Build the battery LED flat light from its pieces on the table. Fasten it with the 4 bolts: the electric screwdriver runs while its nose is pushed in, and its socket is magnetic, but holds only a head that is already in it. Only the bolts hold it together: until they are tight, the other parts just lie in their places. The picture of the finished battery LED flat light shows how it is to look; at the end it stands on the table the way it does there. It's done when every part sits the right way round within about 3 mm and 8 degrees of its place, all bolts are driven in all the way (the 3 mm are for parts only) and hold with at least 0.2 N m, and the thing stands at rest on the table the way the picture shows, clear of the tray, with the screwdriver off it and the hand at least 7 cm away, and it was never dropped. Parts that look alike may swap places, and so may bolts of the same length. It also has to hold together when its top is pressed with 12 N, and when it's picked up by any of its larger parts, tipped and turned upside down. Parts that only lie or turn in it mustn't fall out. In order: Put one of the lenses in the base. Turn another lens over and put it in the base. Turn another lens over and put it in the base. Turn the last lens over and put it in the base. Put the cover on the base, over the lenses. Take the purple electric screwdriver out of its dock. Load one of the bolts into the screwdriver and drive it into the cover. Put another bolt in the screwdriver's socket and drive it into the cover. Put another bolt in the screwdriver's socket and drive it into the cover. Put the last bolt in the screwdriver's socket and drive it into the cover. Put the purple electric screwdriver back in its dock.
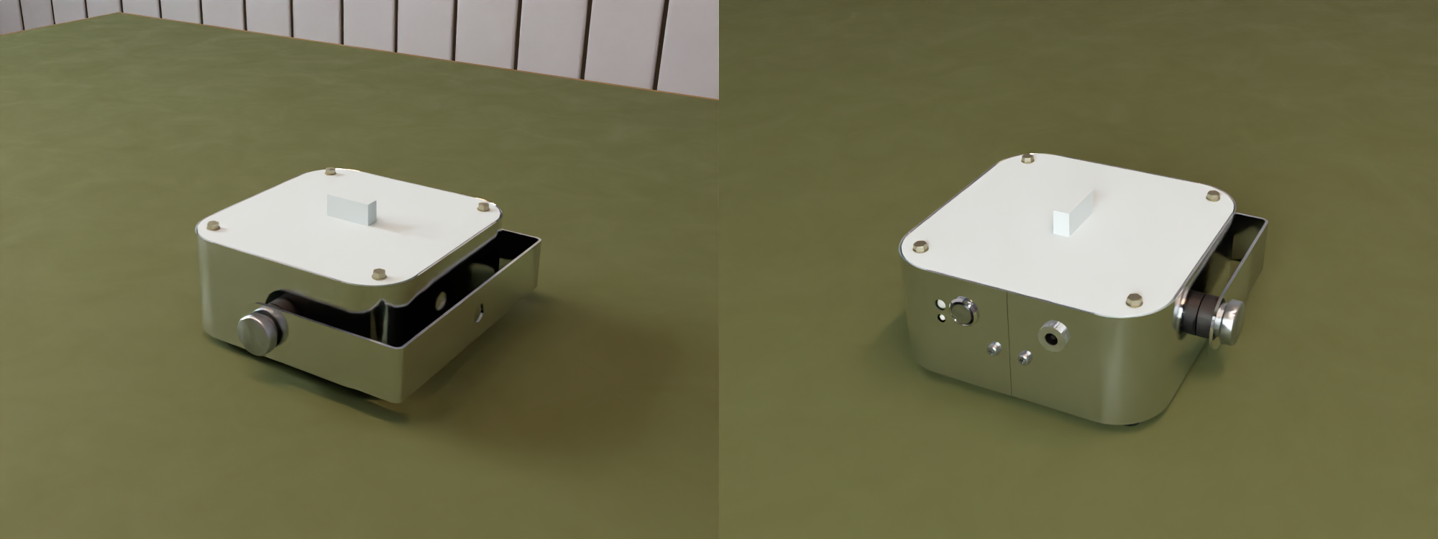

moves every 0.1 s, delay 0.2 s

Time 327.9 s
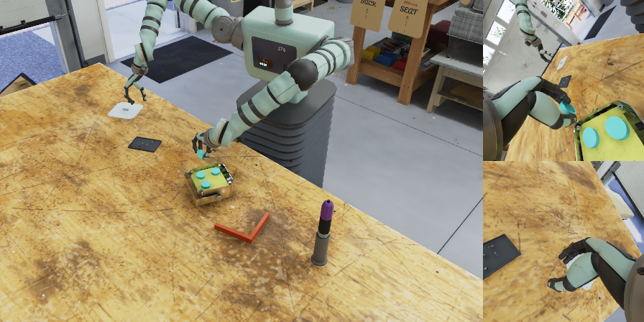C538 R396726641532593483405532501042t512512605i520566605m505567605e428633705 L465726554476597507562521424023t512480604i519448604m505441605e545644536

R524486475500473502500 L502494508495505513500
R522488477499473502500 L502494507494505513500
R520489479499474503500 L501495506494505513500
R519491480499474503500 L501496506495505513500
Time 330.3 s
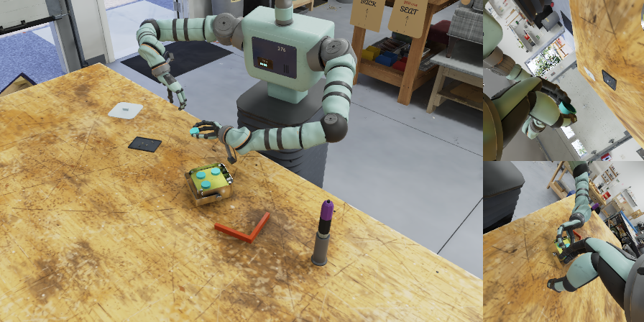C538 R443700591496599509575509435043t512512605i520567605m505567605e412664671 L460715569401514507494507400023t512480604i519449604m505441605e570686530

R523486474498474499500 L499495507496503510500
R522491478498478499500 L500495505497502507500
R518498483498483499500 L501498503498501504500
R511508491499490499500 L501498502499501502500
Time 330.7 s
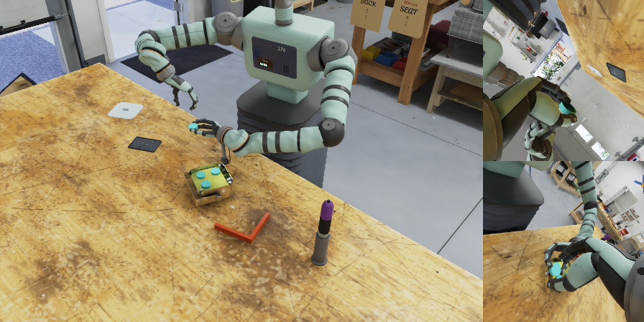C538 R452695579496600504595505470043t512512605i520567605m505567605e413667650 L459713572401497513487498401023t512480604i519449604m505441605e569692533

R505515497
R501513500499500500500 L500498501
R501508501
hold
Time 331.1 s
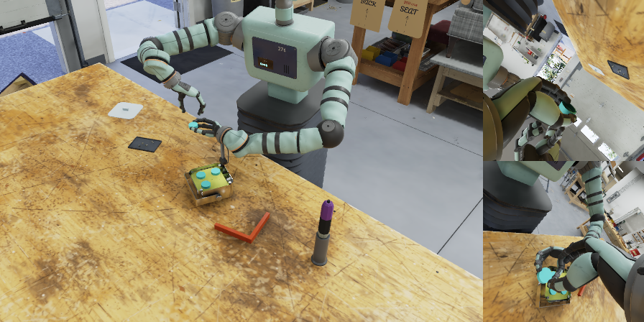C538 R457698573497600502599503487043t512512605i520567605m505567605e416670642 L459713573401493515485496401023t512480604i519449604m505441605e569693534

hold
R501499501
hold
hold
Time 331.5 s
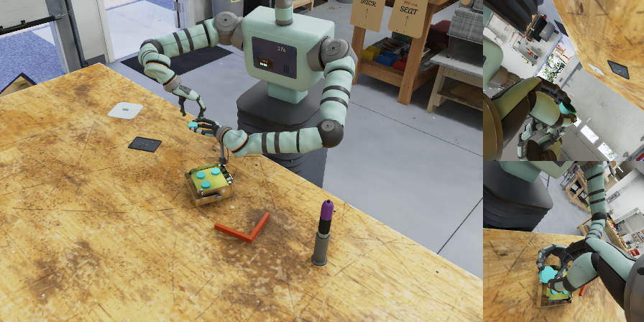C538 R457701573497600501599503486043t512512605i520567605m505567605e416672642 L459713573401493515486496401023t512480604i519449604m505441605e569693534

Lt500491498
hold
hold
hold
hold
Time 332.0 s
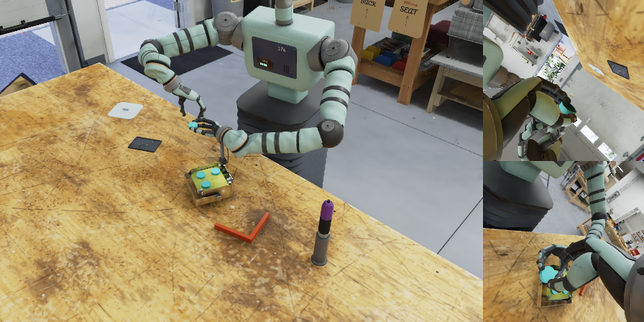C538 R457701573497600501599503486043t512512605i520567605m505567605e416672642 L459713573401493515486496401023t512480604i519449604m505441605e569693534

hold
hold
hold
hold
hold
hold
hold
hold
hold
hold
hold
hold
hold
hold
Lt499491498
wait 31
R501500500
R501503500500500499500
R501507500500500498500
R500511499500500497500
R499513499500500497500
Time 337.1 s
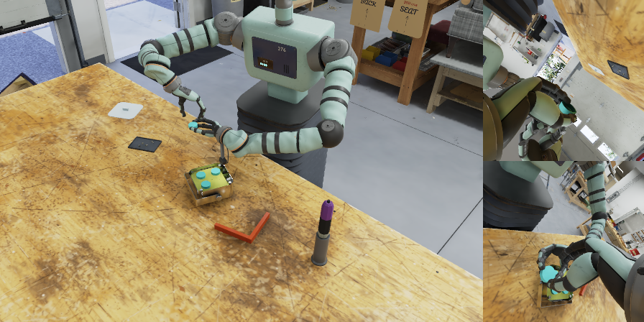C538 R457702573498600501599503486043t512512605i520567605m505567605e417672642 L459713573401493515486496401023t512480604i519449604m505441605e569693534

R500512500
R501509500
R501507501500500500500
R501505501
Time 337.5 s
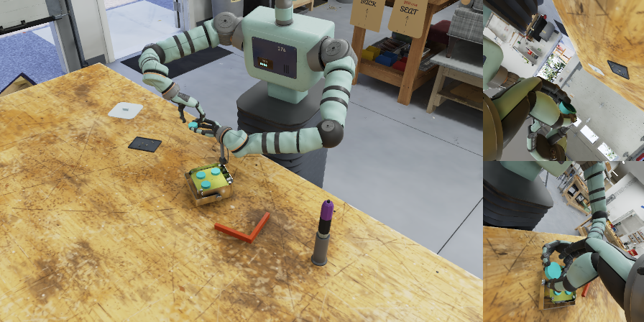C538 R456707573501600501599499486043t512512605i520567605m505567605e417677643 L459713573401493515486496401023t512480604i519449604m505441605e569693534

R501503501
hold
R502499501
Rt500502500i500498500m500499500
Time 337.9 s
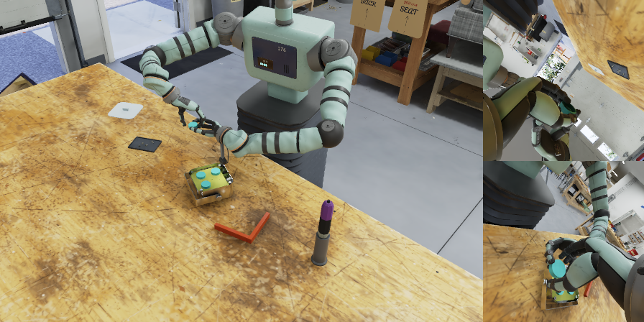C538 R456710573502600502599499486043t512512605i520567605m505567605e418679643 L459713573401493515486496401023t512480604i519449604m505441605e569693534

Rt500505500i500495500m500495500
hold
Rt500505500i500495500m500495500
Rt500505500i500495500m500495500
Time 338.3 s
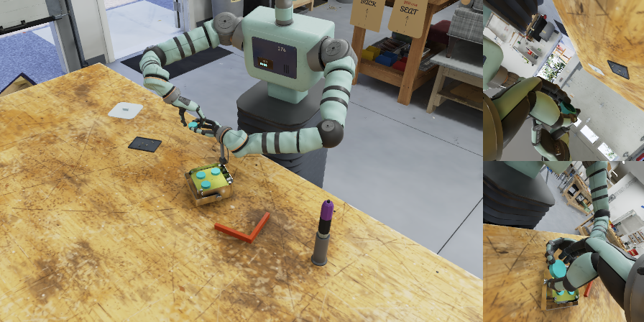C538 R457711573502600502599499486040t512513605i520565605m505566605e418679643 L459713573401493515486496401023t512480604i519449604m505441605e569693534

Rt500505500i500495500m500495500
Rt500505500i500495500m500495500
Rt500502500i500499500m500499500
Rt501506498i500498499m500498499
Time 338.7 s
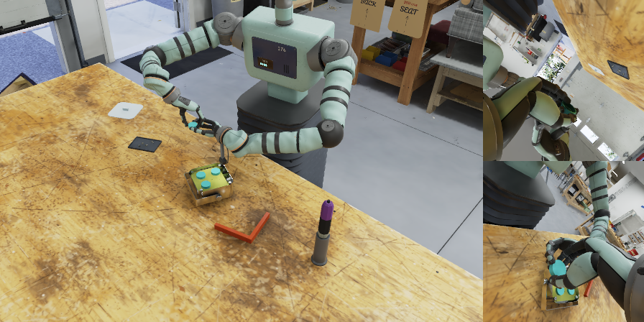C538 R457711573502600502599499486029t513518605i520560605m505560605e418679643 L459713573401493515486496401023t512480604i519449604m505441605e569693534

Rt501510497i499496498m500497498
Rt501512497i499495499m500496498
Ri499494499m500495499 Lt500491498
Rt501510498m500495499
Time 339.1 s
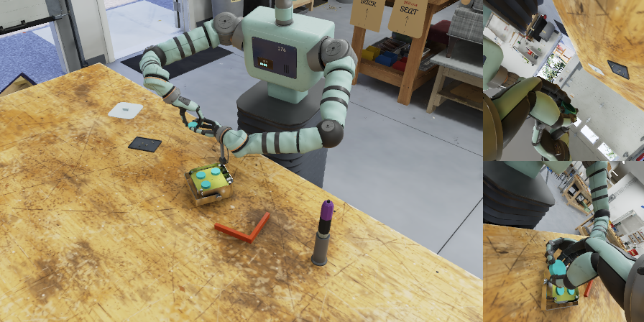C538 R456711573502600502599499486027t513520604i520559605m505559605e418679643 L459713573401493515486496401023t512480604i519449604m505441605e569693534

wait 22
Rt500510498
hold
hold
Rt501510498
hold
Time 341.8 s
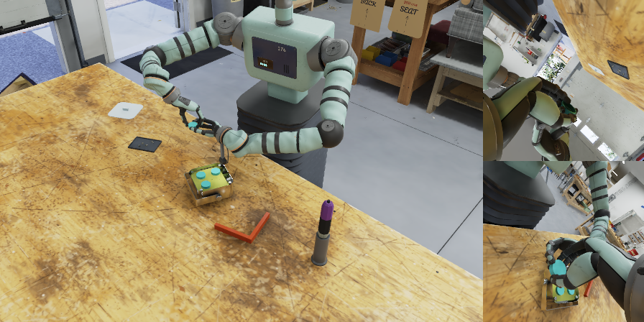C538 R457711573502600502599499486026t512520604i520559605m505559605e418679643 L459713573401493515486496401023t512480604i519449604m505441605e569693534

hold
hold
hold
Rm500495498
hold
hold
Lm500509497
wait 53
Rt502510498
hold
hold
Rt501510498
hold
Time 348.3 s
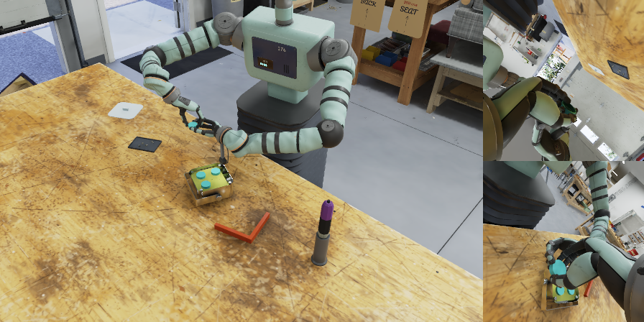C538 R457711573502600502599499486026t513520604i520559605m505559605e418679643 L459713573401493515486496401023t512480604i519449604m505441605e569693534

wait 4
Rt500510498
hold
hold
hold
Rt501510498
